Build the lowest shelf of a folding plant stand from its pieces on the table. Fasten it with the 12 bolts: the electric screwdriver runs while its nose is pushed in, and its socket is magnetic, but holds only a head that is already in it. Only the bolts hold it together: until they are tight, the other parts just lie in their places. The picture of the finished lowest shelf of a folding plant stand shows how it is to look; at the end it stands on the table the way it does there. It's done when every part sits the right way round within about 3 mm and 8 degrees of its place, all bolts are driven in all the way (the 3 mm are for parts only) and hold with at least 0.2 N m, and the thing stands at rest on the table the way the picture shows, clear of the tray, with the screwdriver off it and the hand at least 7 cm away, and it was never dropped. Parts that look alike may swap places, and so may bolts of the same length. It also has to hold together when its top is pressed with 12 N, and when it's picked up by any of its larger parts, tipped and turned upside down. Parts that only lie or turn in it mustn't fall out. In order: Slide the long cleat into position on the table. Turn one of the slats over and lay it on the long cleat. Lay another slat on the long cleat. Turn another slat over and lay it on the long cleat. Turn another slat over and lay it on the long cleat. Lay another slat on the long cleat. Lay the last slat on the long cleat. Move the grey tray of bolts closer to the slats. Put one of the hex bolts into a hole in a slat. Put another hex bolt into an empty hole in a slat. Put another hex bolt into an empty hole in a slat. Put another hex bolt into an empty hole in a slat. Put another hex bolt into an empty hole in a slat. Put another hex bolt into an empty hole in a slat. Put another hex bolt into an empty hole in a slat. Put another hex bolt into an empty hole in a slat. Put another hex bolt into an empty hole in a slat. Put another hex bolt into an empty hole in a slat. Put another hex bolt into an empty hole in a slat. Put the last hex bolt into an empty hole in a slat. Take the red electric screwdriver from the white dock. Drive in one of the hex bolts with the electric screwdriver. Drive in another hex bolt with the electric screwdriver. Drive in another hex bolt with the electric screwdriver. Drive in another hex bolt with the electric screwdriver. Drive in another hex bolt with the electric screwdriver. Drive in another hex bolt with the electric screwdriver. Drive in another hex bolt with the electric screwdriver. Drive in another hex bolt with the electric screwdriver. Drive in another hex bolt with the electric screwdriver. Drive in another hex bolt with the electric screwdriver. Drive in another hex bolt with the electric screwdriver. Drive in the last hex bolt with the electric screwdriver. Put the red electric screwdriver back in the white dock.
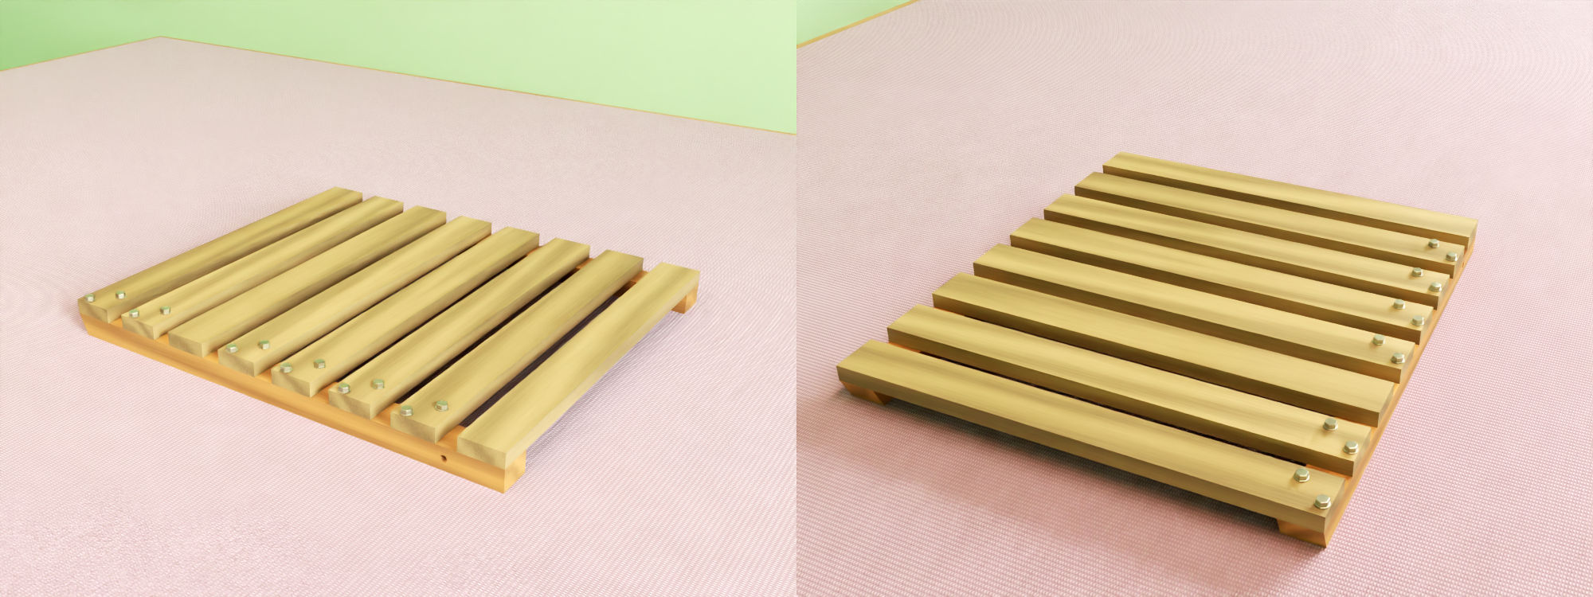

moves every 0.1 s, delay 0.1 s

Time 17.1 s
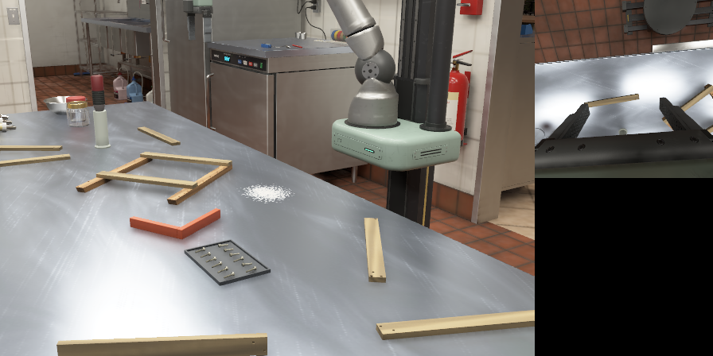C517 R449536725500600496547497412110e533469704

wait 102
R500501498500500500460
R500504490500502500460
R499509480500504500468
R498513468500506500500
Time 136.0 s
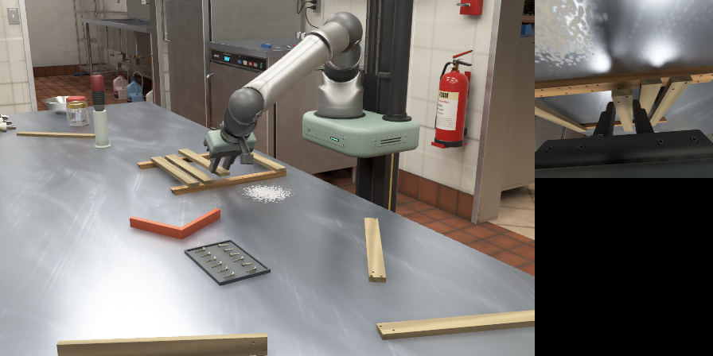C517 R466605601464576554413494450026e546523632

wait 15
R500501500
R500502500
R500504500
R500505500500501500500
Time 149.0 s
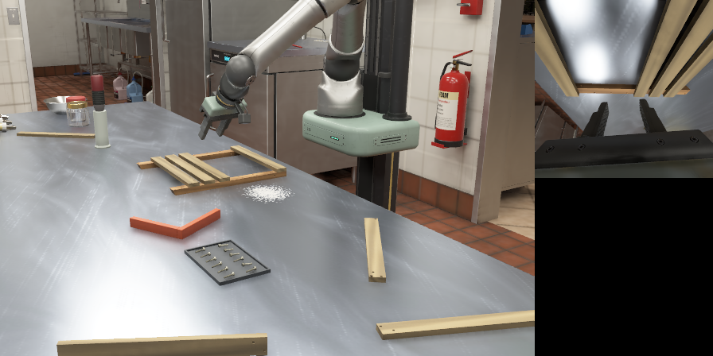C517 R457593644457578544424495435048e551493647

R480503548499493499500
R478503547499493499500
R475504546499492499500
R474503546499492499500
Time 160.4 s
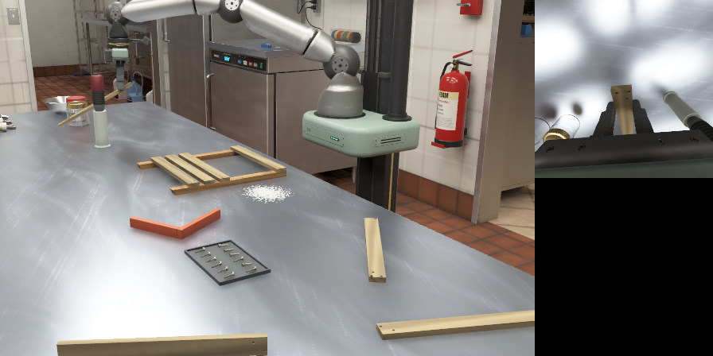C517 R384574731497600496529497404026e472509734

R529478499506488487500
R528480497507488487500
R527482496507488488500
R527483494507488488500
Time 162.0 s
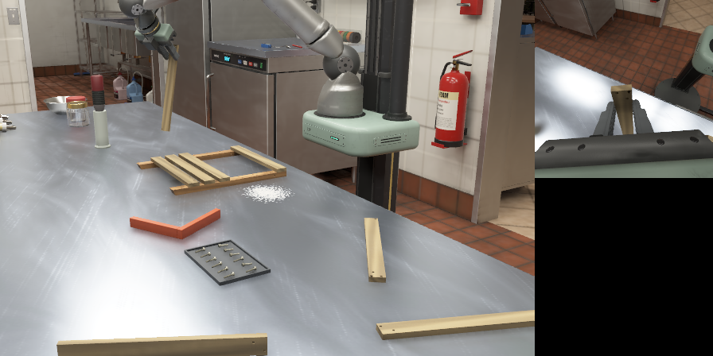C517 R430546717535570562586501450026e489485711

R522491479512488495500
R518493483510490496500
R513495488507493497500
R508498493504496498500
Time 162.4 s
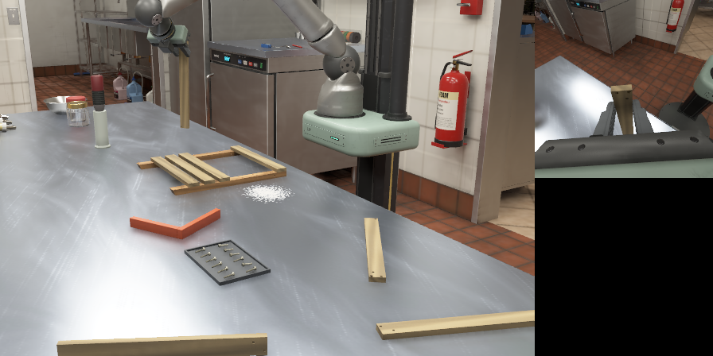C517 R440542709527555579594502466026e495481704

hold
hold
R499500500500501500500
R500500500
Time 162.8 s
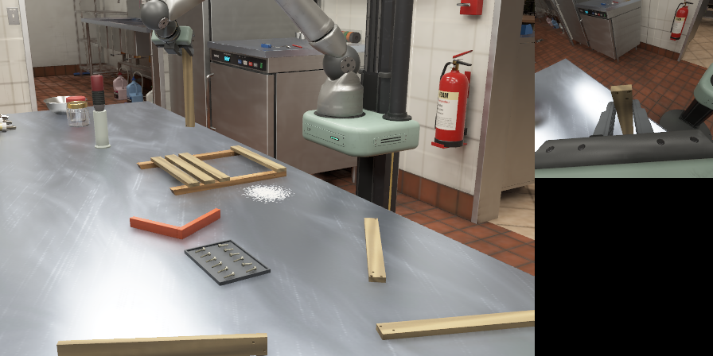C517 R442541707525552582595501470026e496481702

hold
hold
hold
B500504500
B500515500
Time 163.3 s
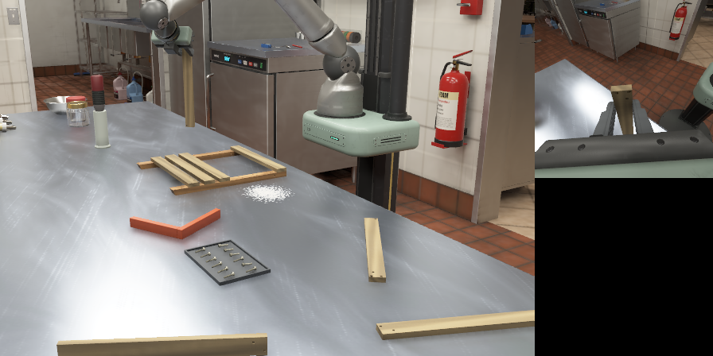C517 R442541707526552582595501469026e496481702

B500530500
B500543500
B500547500
B500542500
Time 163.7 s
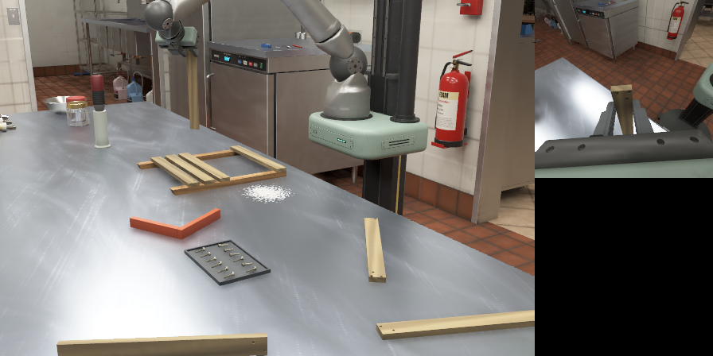C517 R447541697526552582595501469026e502481692

B500530500
B500514500
hold
hold
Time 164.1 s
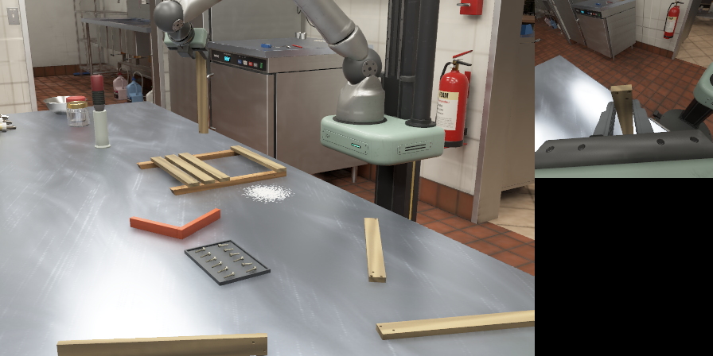C517 R455541685526551582595502469026e509481680

hold
hold
hold
hold
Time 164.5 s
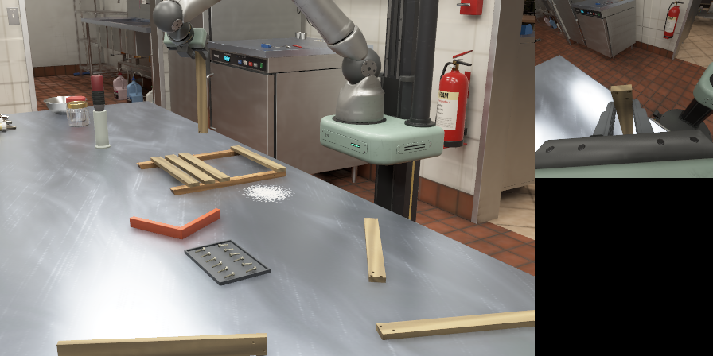C517 R454541686526552582595501469026e509481681

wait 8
R500501500
R500509500
R500517500
R500519500
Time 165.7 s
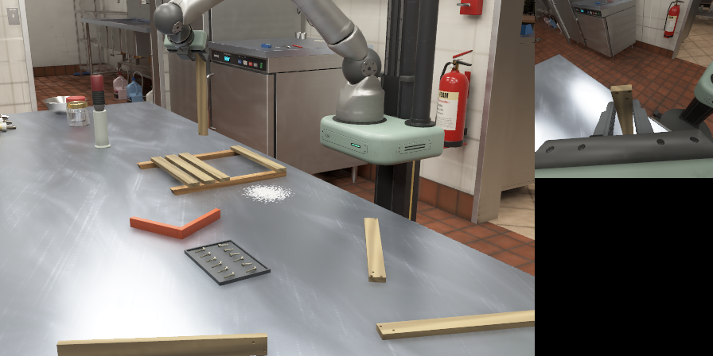C517 R454544686526552582595501469026e508481680

R500519500
R500517500
R500514500
R500508500
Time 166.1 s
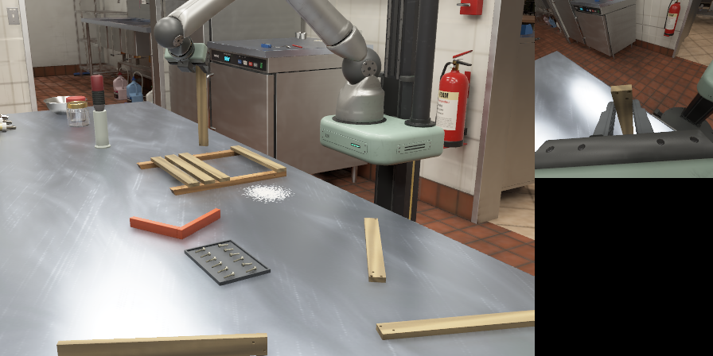C517 R454552686526551582595502469026e506484679

hold
hold
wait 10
R500501500
R499502500
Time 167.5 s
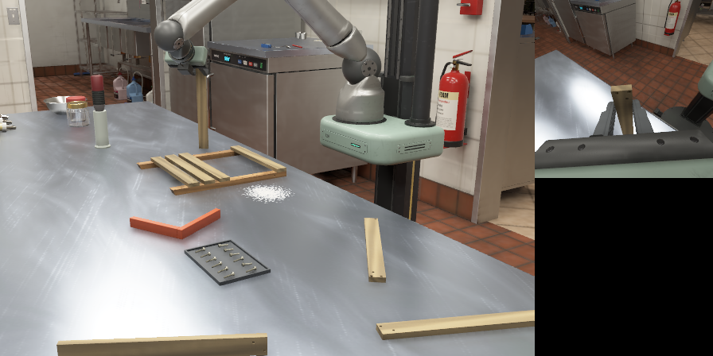C517 R454553686526552582595501469026e505484679

R499503500
R500503500
R500502500
hold
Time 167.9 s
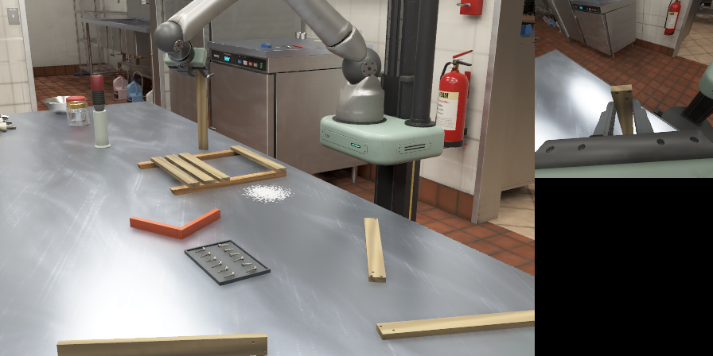C517 R454554686526551582595502469026e505485679

hold
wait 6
R500502501500500500518
hold
hold
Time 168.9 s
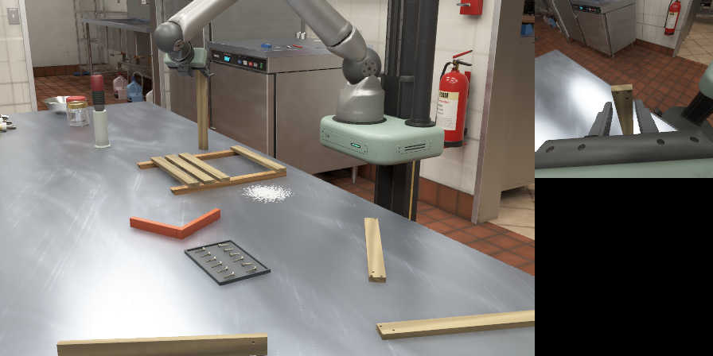C517 R454555686526551582595501469044e504485679

hold
hold
R500500500497500500500
R500499500493500502500
R500499500489500503500
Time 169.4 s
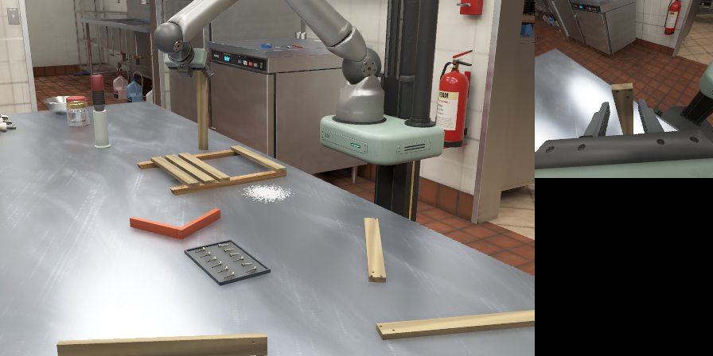C517 R454555686526553581595501469044e505485679

R500500499486500504500
R500501500484500505500
R500500500483500505500
R500500500482500504500
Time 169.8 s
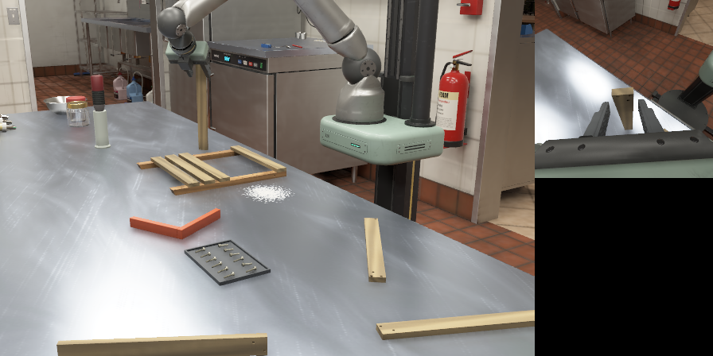C517 R454555686522569569595501469044e510479685

R500500500482500504500
R500500500483500505500
R500500500483500505500
R500499500482500505500
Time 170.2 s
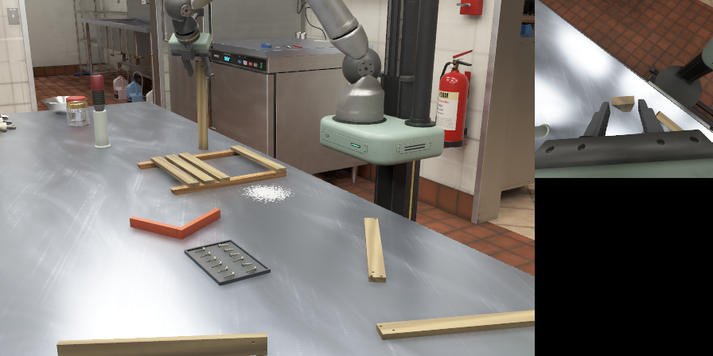C517 R454556686516586548595499469044e517472693

R500499500482500505500
R500500499482500504500
R499500499483500504500
R499499499483500505500
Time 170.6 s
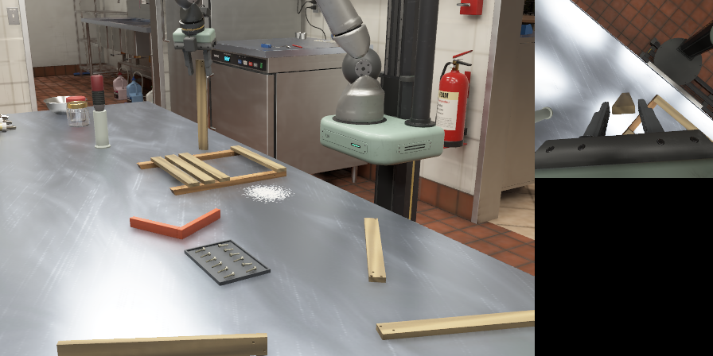C517 R454556686510597523595497470044e525467699

R500499499482500505500
R501499499482500505500
R500500500482500505500
R500499500483500505500
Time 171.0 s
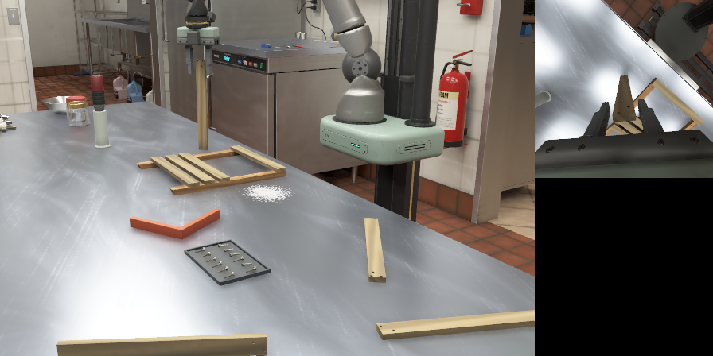C517 R454556686503600497596497471044e532464705

R500499500483500504500
R500499500482500504500
R500499500482500505500
R500499499483500505500
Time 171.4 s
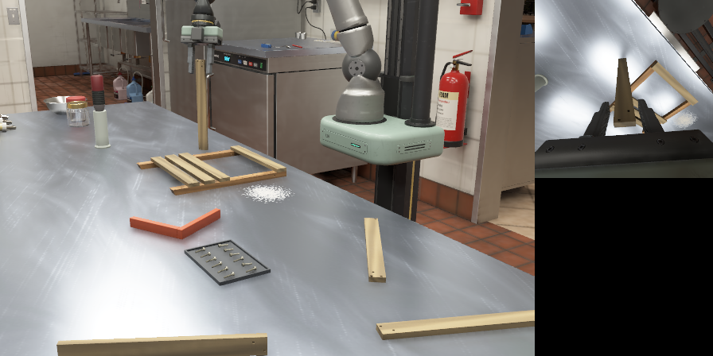C517 R454556685496595470596495472044e536463710

R500499499483500504500e503502517
R499499500482500504500
R500499501482500505500
R500499499482500505500
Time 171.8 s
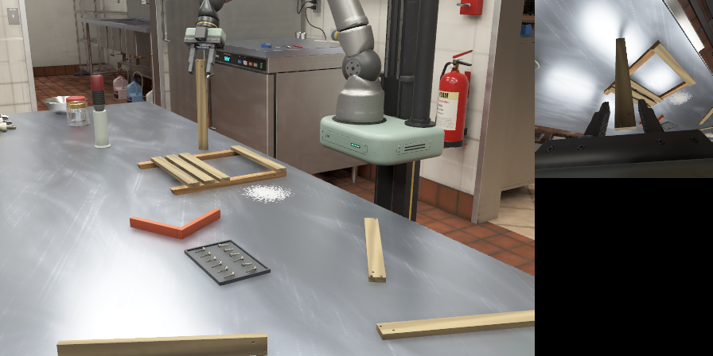C517 R453556685489584446596495473044e538464717

R500499499483500505500
R500499500483500505500
R500498500482500504500
R500498500482500504500
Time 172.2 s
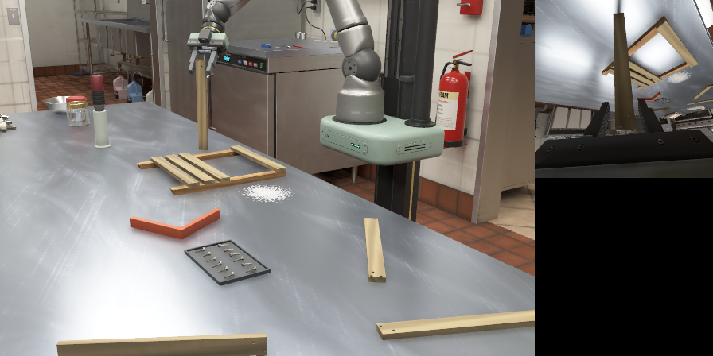C517 R453556684483566426597496474044e537466725

R500498500483500505500
R500498500483500505500
R501498500482500505500
R500498500482500505500
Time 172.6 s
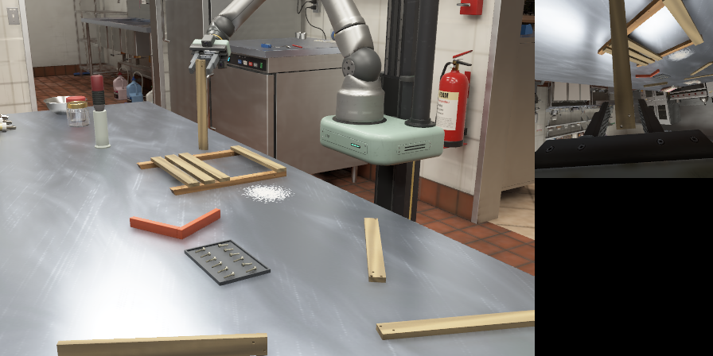C517 R453555684480543412597496476044e534471736

R500498501483500504500
R500499501483500504500
R500499501483500505500
R500499501486500504500
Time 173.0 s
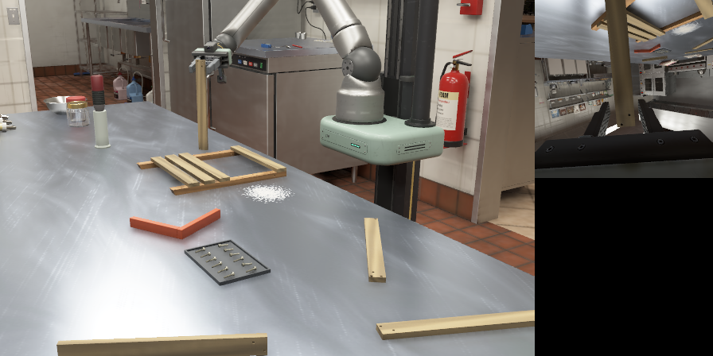C517 R453555683478516404597496477044e530480749

R500499501489500503500
R501499501493500502500
R500500501
hold
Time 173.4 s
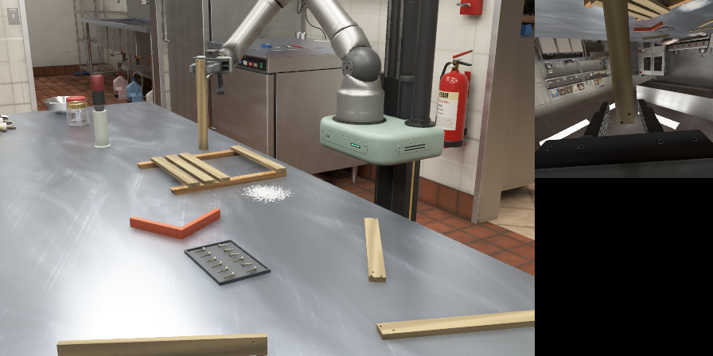C517 R453554684477498403597497477044e527488757

hold
R500500500
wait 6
R500500500500500500460
R500500500500500500460
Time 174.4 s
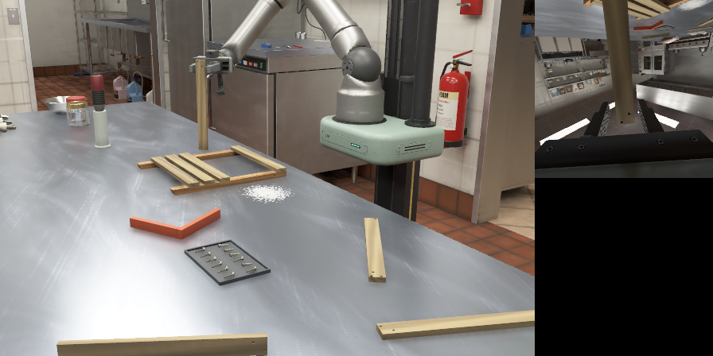C517 R453554683477498403597497477044e527488757

R500500500500500500460
R500500500500500500490
R500500500500500500490
R500500500500500500490
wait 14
R500498500
R500490500
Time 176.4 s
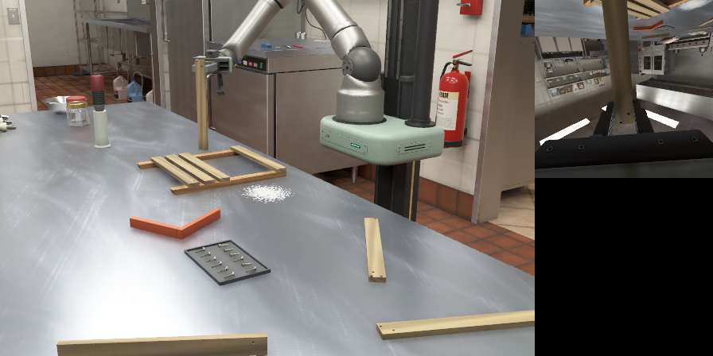C517 R453554683477498403597497477026e527488757

R500481497501499499500
R500477487505497499500
R499478476510495498500
R499485468514493497500
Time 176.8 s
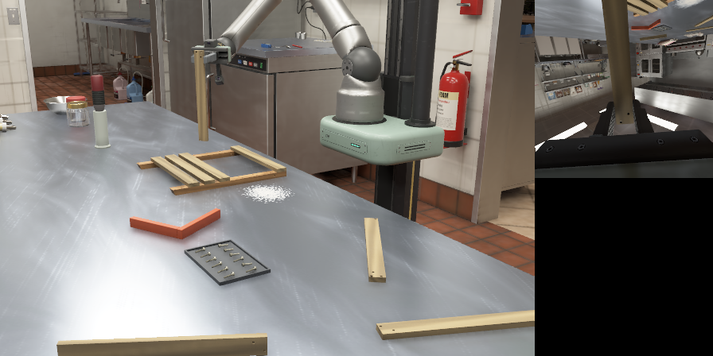C517 R453546680480504402598497480026e530482752

R499494464515492497500
R497502464516492498500
R497507464516492498500
R497510464516492498500
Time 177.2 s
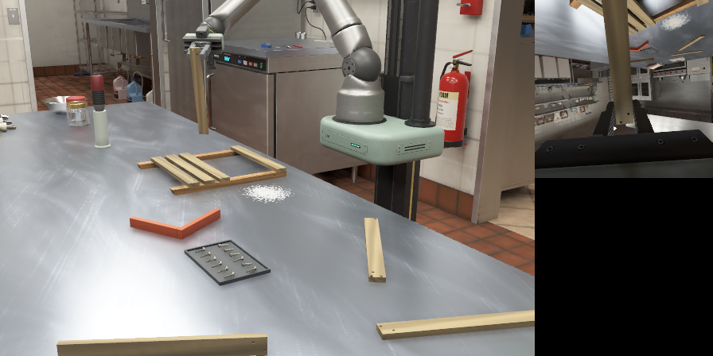C517 R452544667491525404599496490026e529474737

R497512464517492499500
R498515464517492500500
R498518464517492500500
R497520466516492501500
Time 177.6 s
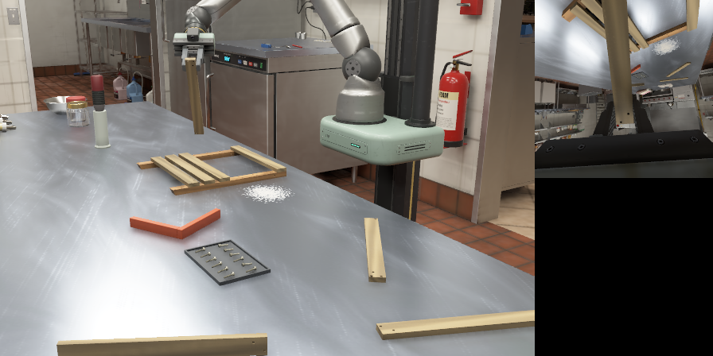C517 R451550650505551414600495503026e523473726

R497521467516492501500
R498523467517493502500
R499524465517493503500
R499526465516492503500
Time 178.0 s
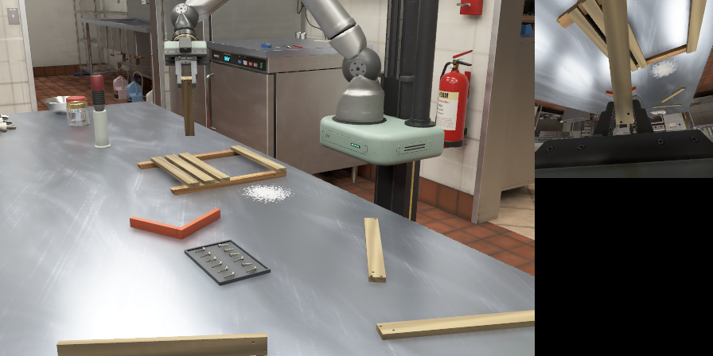C517 R450560636513571431599495514026e514475713

R498527466516492503500
R498529465516492504500
R498529464516492504500
R497531464516493505500
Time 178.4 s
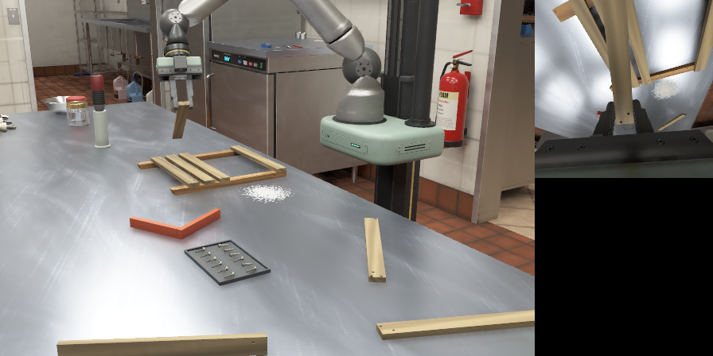C517 R449572621517586452597495526026e506481696

R497532465516492506500
R497531465516492506500
R497530465515492506500
R498530465515492507500
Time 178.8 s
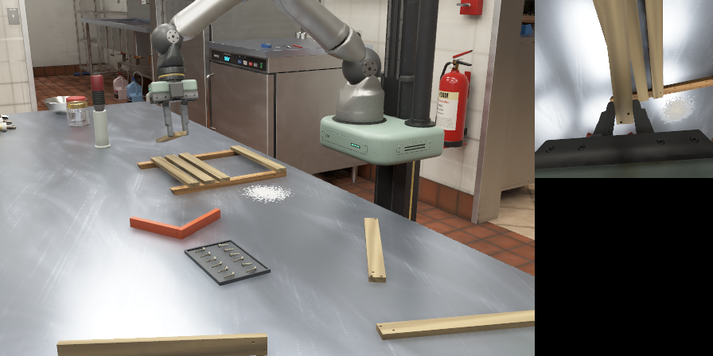C517 R447586606514596476593495536026e501491675

R498529466514493507500
R498526471511494506500
R497522479509495505500
R498519488505497503500
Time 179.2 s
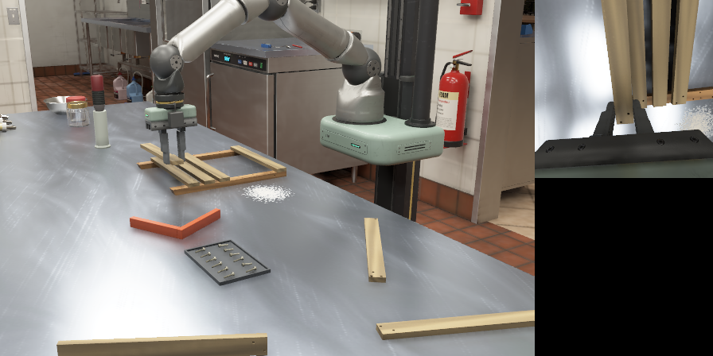C517 R446597592506600496589496545026e500504654

R500518494502499501500
R499516499501500501500
R500514499
R500508500
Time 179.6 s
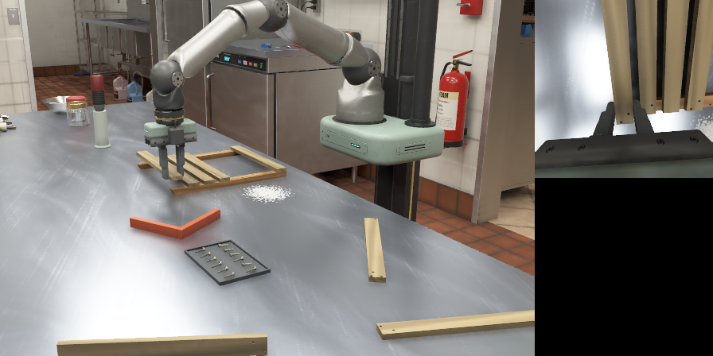C517 R445605590504600500589496546026e500511648

hold
hold
hold
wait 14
R501502500500499500500
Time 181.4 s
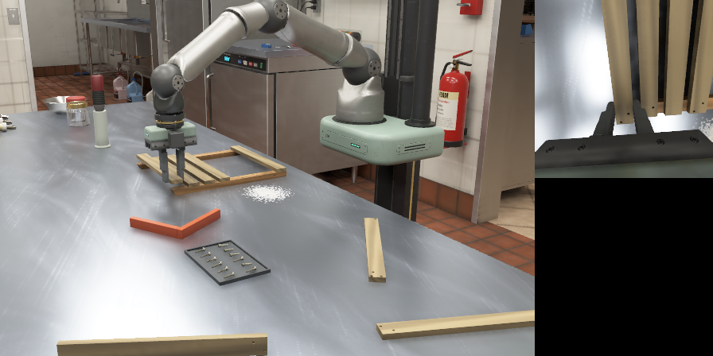C517 R445606590504600500589496546026e499512648

R501504500
R500505500
R500505499
R500504499
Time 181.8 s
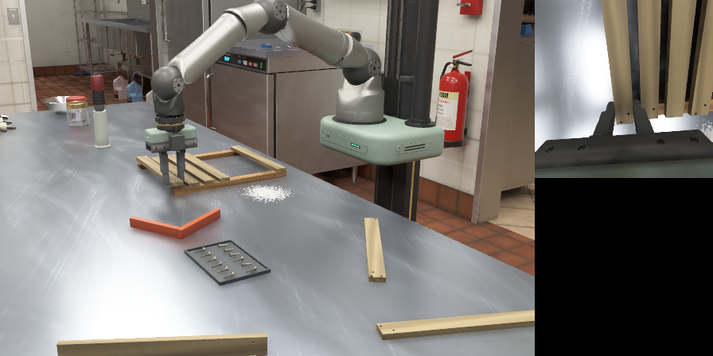C517 R445608590504600500588496547026e499513648

R501503500
R500503501
R500503500
hold
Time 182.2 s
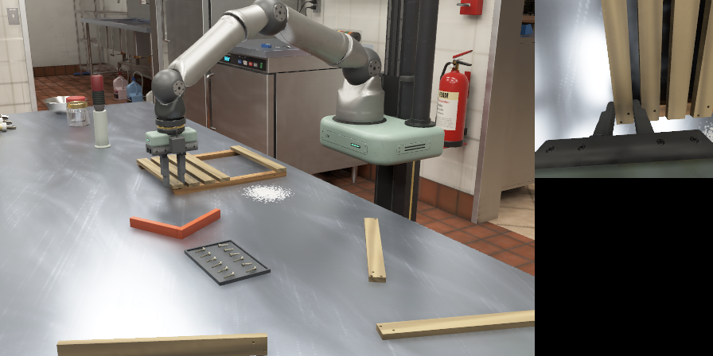C517 R445609590504600500588496547026e499514648

R500501500
R500501500
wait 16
R500501500499500500514
hold
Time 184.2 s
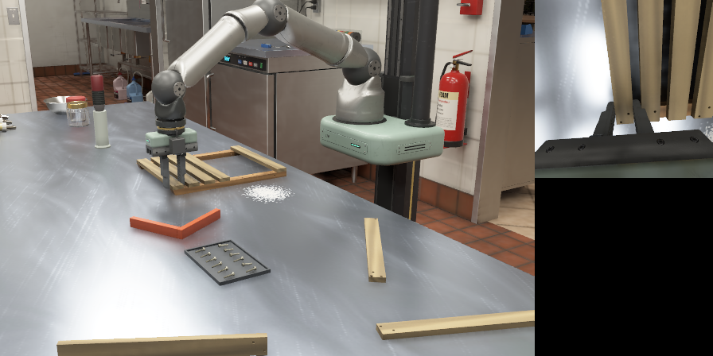C517 R445610590504600500588496547026e499514647

R500501500500500499495
hold
hold
hold
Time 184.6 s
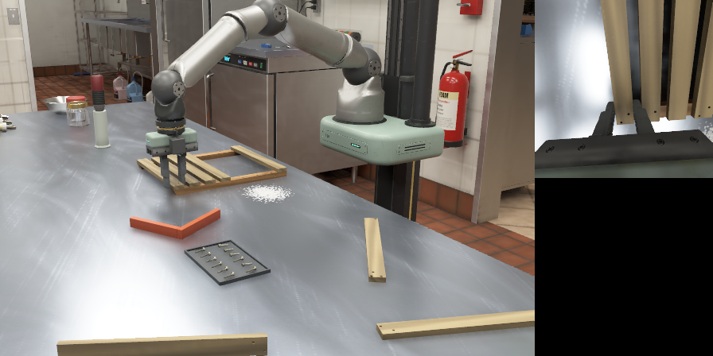C517 R446610590505600500588495547027e499514648

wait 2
R499498499500500501505
R499491499
R500483499499500500497
R500476500
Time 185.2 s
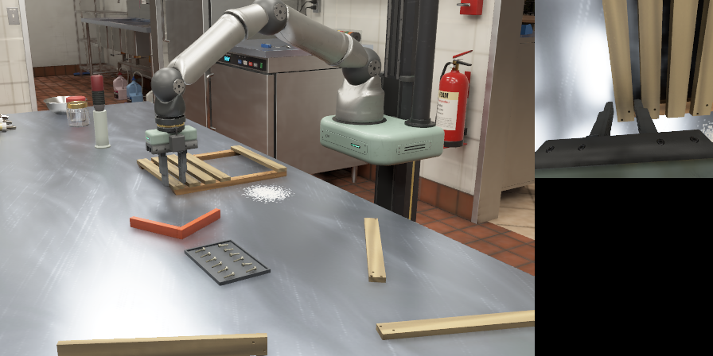C517 R446607590504600500588496547032e499513648

R500475501500500500500
R501478500
R500485500
R500493500
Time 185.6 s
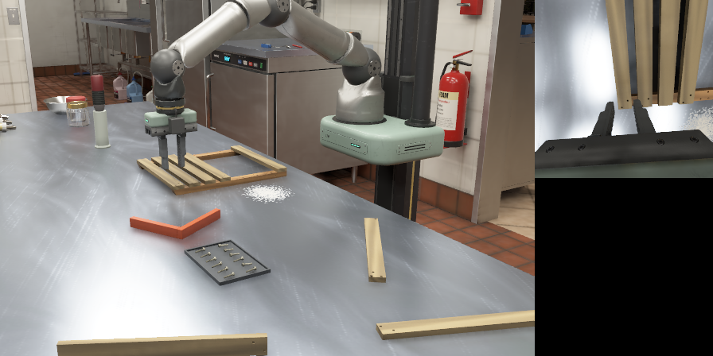C517 R446598590504600500588496547029e501508649

hold
hold
R500500500
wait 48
R501496499500500500519
R503488499
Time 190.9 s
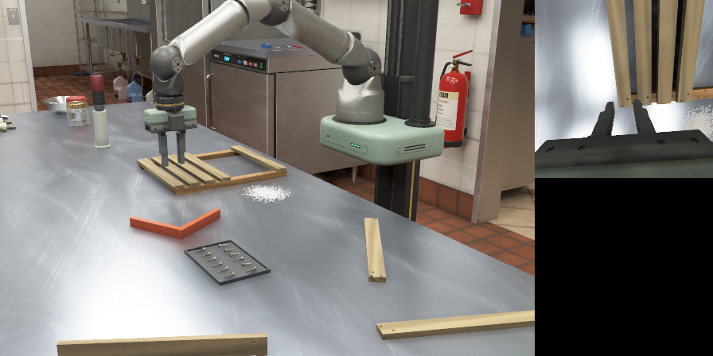C517 R446596590505600500588496547029e501508650

R512486495499502499500
R527493486497505498500
R540501478495507498500
R546503475494508498500
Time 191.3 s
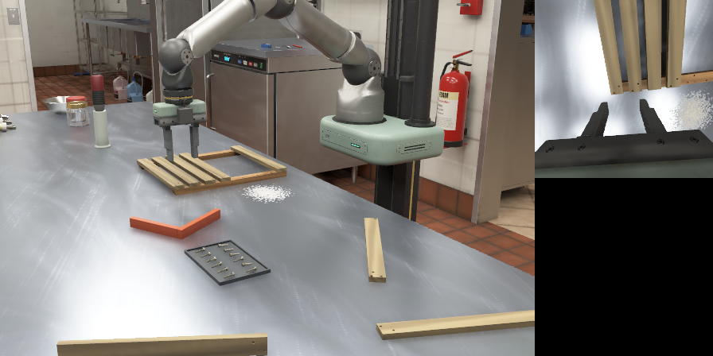C517 R454592585506600496590496543048e504503650

R548504475494508497500
R548506474494508497500
R548506474493508498500
R547505474493508498500
